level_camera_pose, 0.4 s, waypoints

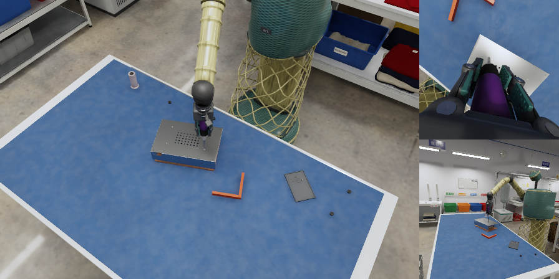R -33 1121 873, -1 100 0, -100 -1 0, 34. Base. Camera 2132, -1 81 59, 100 1 0
R492780468499600500400499500034 B500500500

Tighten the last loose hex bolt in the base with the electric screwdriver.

R492779469499600499400499498025
